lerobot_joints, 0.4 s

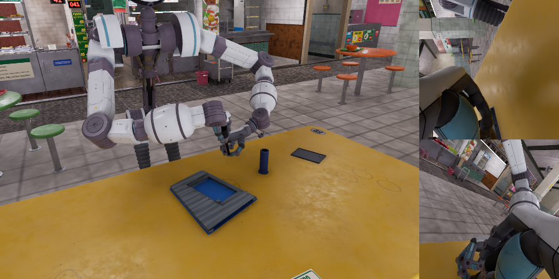R joints 67 16 -64 94 104 -81 -70, 478 187 935, -24 25 -94, -67 66 35, 21, tips 21 31 152, 34 69 154, 7 77 154. L joints 23 70 -43 112 132 -44 -167, 457 229 810, 59 -59 -55, 71 71 0, 0, tips 25 -50 133, 28 -67 135, 9 -55 81. Torso joints 517. Base. Camera 1529 -368 1458, -83 38 -42, 43 90 -3
{"right_j1.pos": 66.7, "right_j2.pos": 15.9, "right_j3.pos": -64.0, "right_j4.pos": 93.6, "right_j5.pos": 104.3, "right_j6.pos": -80.8, "right_j7.pos": -70.1, "right_grip.pos": 18, "right_thumb_x.pos": 20.7, "right_thumb_y.pos": 31.4, "right_thumb_z.pos": 152.3, "right_index_x.pos": 34.0, "right_index_y.pos": 68.9, "right_index_z.pos": 153.7, "right_middle_x.pos": 7.0, "right_middle_y.pos": 77.2, "right_middle_z.pos": 154.5, "left_j1.pos": 22.7, "left_j2.pos": 70.3, "left_j3.pos": -42.5, "left_j4.pos": 111.7, "left_j5.pos": 132.0, "left_j6.pos": -44.2, "left_j7.pos": -166.9, "left_grip.pos": 0, "left_thumb_x.pos": 25.0, "left_thumb_y.pos": -50.4, "left_thumb_z.pos": 132.6, "left_index_x.pos": 27.5, "left_index_y.pos": -66.9, "left_index_z.pos": 135.5, "left_middle_x.pos": 9.1, "left_middle_y.pos": -54.9, "left_middle_z.pos": 81.2, "t1.pos": 517.0, "forward.pos": 0.0, "left.pos": 0.0, "turn_left.pos": 0.0}

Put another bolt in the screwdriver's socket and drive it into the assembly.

{"right_j1.pos": 65.3, "right_j2.pos": 17.7, "right_j3.pos": -63.3, "right_j4.pos": 96.5, "right_j5.pos": 101.3, "right_j6.pos": -75.0, "right_j7.pos": -59.9, "right_grip.pos": 5, "right_thumb_x.pos": 21.5, "right_thumb_y.pos": 60.9, "right_thumb_z.pos": 143.2, "right_index_x.pos": 32.5, "right_index_y.pos": 62.4, "right_index_z.pos": 151.2, "right_middle_x.pos": 7.4, "right_middle_y.pos": 56.6, "right_middle_z.pos": 144.5, "left_j1.pos": 22.7, "left_j2.pos": 70.3, "left_j3.pos": -42.5, "left_j4.pos": 111.8, "left_j5.pos": 131.9, "left_j6.pos": -44.1, "left_j7.pos": -166.9, "left_grip.pos": 0, "left_thumb_x.pos": 25.3, "left_thumb_y.pos": -53.5, "left_thumb_z.pos": 130.7, "left_index_x.pos": 27.7, "left_index_y.pos": -65.3, "left_index_z.pos": 134.8, "left_middle_x.pos": 9.1, "left_middle_y.pos": -54.8, "left_middle_z.pos": 81.3, "t1.pos": 517.1, "forward.pos": 0.1, "left.pos": 0.1, "turn_left.pos": 0.0}
